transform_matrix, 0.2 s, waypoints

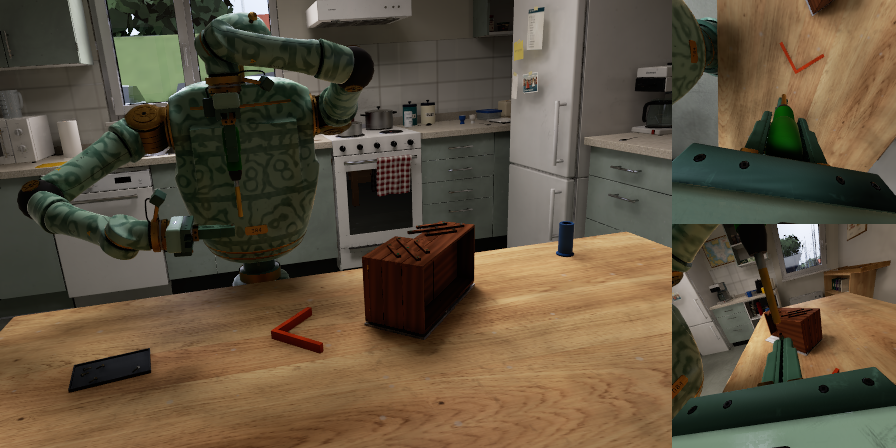R 434 -63 242, 0 100 -7, 100 0 -1, 2. L 432 -35 400, -1 0 -100, 100 0 -1, 35. Base. Camera 1479 -29 538, -94 18 -28, 20 98 -7
right matrix: 0.005 1.000 -0.004 0.434 0.065 0.003 0.998 -0.063 0.998 -0.006 -0.065 0.242; gripper: 0.002
left matrix: -0.001 1.000 -0.006 0.432 1.000 0.001 0.000 -0.035 0.000 -0.006 -1.000 0.400; gripper: 0.035
base: 0.000 0.000 0.000

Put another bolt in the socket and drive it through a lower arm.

right matrix: 0.005 1.000 -0.004 0.434 0.066 0.003 0.998 -0.062 0.998 -0.005 -0.066 0.242; gripper: 0.000
left matrix: -0.001 1.000 0.000 0.435 1.000 0.001 -0.006 -0.053 -0.006 0.000 -1.000 0.400; gripper: 0.025
